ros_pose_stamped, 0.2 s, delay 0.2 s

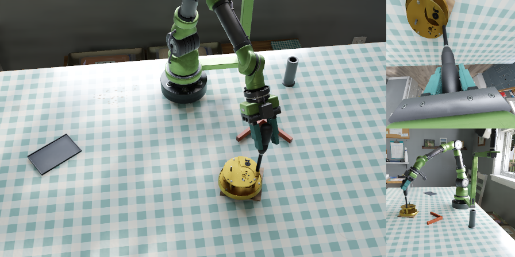R 459 186 979, 56 16 -81, -28 96 0, 39. Camera 1229 -98 1974, -64 7 -76, 11 99 0
pose: {position: {x: 0.4589, y: 0.1856, z: 0.9786}, orientation: {x: -0.137, y: 0.943, z: 0.043, w: 0.301}}
gripper: {position: 0.0391}

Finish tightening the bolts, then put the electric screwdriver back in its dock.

pose: {position: {x: 0.4586, y: 0.1854, z: 0.9745}, orientation: {x: -0.136, y: 0.943, z: 0.043, w: 0.300}}
gripper: {position: 0.0292}
